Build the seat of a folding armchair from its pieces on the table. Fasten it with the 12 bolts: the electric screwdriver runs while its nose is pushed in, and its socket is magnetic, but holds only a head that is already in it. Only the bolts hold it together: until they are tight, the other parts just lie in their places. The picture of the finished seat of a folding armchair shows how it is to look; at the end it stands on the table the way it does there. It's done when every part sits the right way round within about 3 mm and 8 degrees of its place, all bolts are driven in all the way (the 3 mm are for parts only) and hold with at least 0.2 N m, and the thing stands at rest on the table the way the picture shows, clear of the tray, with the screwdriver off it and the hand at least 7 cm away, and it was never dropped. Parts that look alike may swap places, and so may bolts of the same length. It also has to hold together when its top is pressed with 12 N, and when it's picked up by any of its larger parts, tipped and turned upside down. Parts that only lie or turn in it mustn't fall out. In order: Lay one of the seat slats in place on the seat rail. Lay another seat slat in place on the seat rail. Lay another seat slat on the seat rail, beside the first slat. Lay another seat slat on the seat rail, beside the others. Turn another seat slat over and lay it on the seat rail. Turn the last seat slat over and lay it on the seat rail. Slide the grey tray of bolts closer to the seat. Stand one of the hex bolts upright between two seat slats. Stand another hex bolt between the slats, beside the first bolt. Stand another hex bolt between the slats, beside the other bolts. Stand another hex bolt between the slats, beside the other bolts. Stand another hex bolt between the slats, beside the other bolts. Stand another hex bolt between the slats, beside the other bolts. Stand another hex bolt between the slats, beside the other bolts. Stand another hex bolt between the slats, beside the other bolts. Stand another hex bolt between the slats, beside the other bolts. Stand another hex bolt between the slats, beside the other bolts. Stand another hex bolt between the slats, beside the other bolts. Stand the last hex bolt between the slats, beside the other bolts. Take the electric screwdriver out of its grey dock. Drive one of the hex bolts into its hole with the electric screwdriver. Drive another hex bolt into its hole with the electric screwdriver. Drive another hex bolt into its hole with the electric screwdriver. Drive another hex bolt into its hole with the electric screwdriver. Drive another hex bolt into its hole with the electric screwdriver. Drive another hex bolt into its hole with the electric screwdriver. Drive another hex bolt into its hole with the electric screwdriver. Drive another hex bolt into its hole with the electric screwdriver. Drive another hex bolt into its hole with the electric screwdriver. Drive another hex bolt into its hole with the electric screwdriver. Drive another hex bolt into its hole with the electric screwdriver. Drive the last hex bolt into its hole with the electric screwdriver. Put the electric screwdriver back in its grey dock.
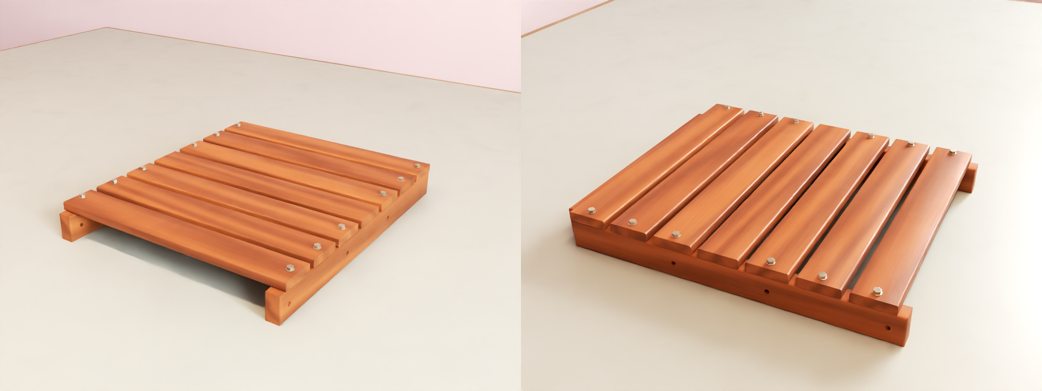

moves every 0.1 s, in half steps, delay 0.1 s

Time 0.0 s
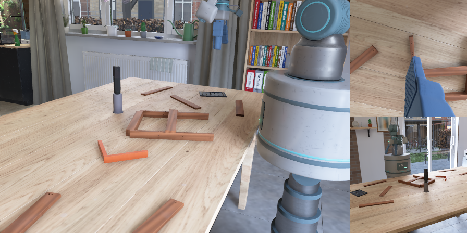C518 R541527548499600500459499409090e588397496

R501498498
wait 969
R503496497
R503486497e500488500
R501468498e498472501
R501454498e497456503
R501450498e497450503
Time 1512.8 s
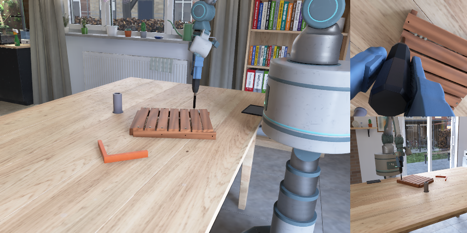C518 R522557547496600499511500401029e563407529

R502500501
R502504501
R502508501
hold
R500504500
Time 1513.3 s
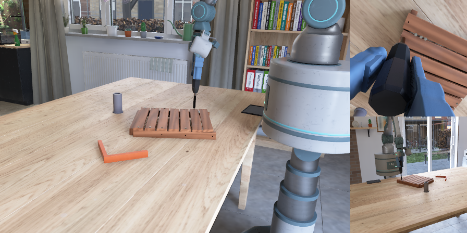C518 R522557547495600499511499401029e562407530

hold
R502506501
hold
R502506501
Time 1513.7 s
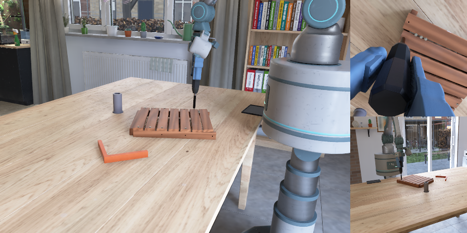C518 R522558547496600499511499401029e562407530

hold
R502506501
hold
R502506501
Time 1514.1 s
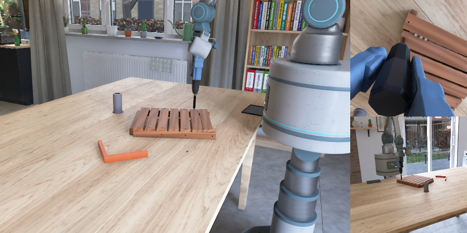C518 R522558547496600499511499401029e562407530

R502508501
hold
hold
hold
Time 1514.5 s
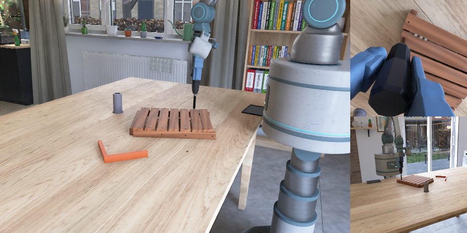C518 R522558547496600499511499401029e562408530

hold
hold
hold
hold
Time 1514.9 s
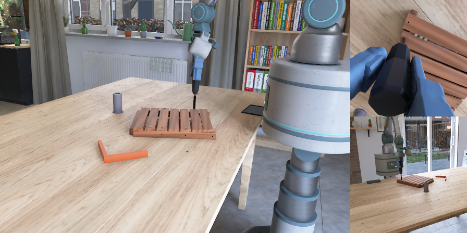C518 R522558547496600499511499401029e562408530

hold
R502508501
hold
hold
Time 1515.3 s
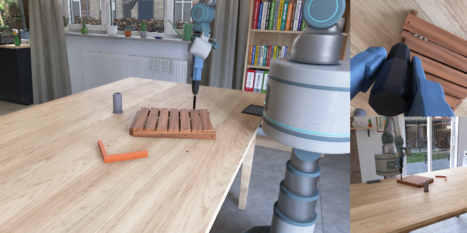C518 R522558547496600499511499401029e561408530

R502506501
hold
hold
R502508501
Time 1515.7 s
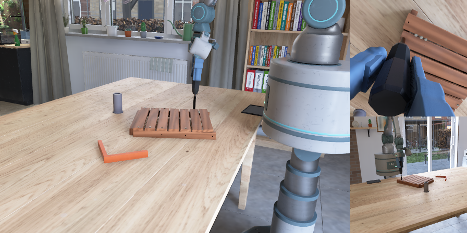C518 R522558547496600499511499401029e561408530

hold
hold
hold
hold
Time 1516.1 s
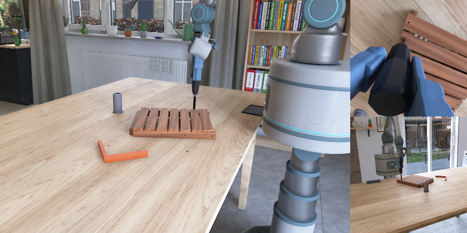C518 R522558547496600499511499401029e561408530

hold
hold
hold
R502508501
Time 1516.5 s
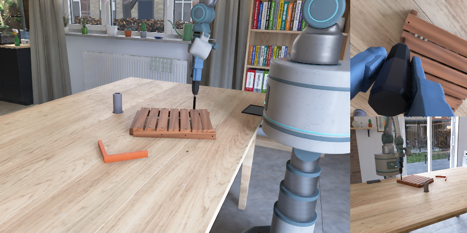C518 R522559547496600499511499401029e561408530

hold
hold
hold
hold
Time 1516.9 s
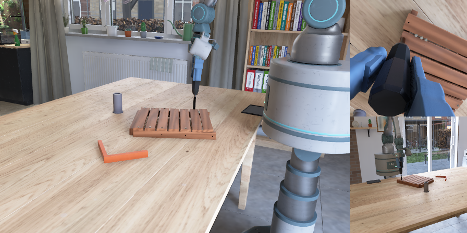C518 R522559547496600499511499401029e561408530

hold
hold
hold
R502508501
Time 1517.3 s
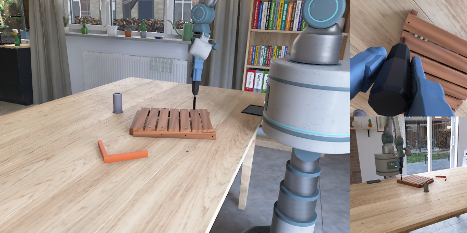C518 R522559547496600499511499401029e561408530

hold
hold
hold
hold
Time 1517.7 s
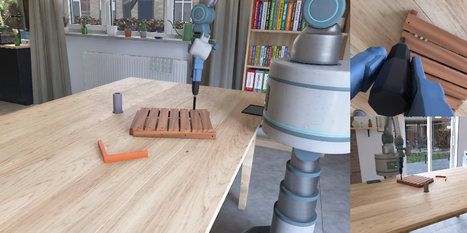C518 R522559547496600499511499401029e561408530

hold
hold
hold
hold
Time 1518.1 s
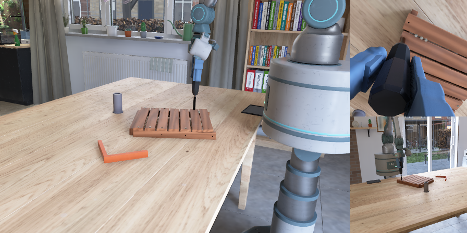C518 R522559547496600499512499401029e561408530

hold
hold
hold
hold
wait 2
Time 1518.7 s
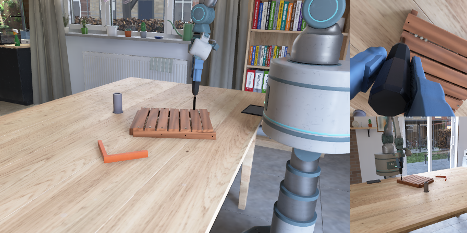C518 R522559547496600499511499401029e561408531

hold
hold
hold
hold
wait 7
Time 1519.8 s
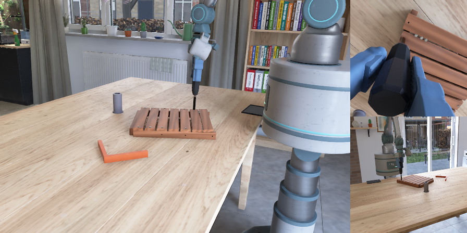C518 R522559547496600499511499401029e561408531

hold
hold
hold
hold
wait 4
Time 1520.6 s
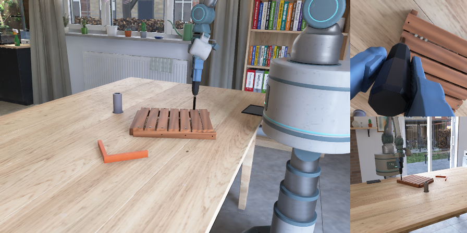C518 R522559547496600499511499401029e561408530

hold
hold
hold
hold
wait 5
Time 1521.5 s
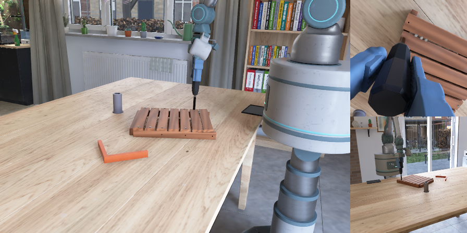C518 R522559547496600499511499401029e561408530

hold
hold
hold
hold
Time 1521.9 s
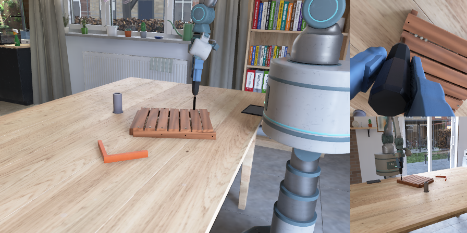C518 R522559547496600499511499401029e561408530

hold
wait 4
R502504501
R502500499
R498496501501498498500
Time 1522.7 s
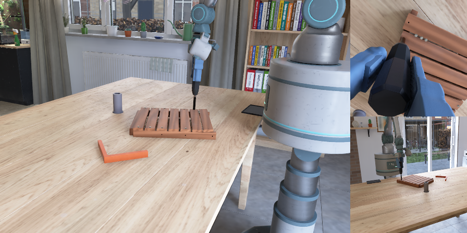C518 R522559547496600499511499401029e561408530

R493494504497498495500
R481496509493500488500
R469498514489500478500
R462500519487500473500
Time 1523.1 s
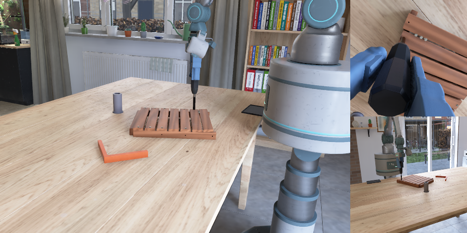C518 R519558549505600494511494401029e557412532

R460502518486500475500
R462504517486500475500
R465506515486500475500
R472506513487500480500
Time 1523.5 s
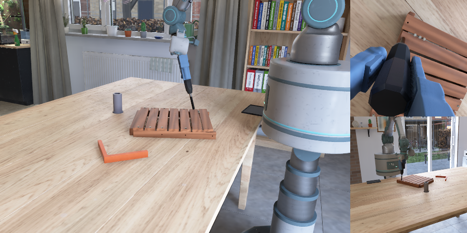C518 R511559553529594484508480402029e545426538

R483500508490502485500
R491494502492502490500
R491486495
R487484494
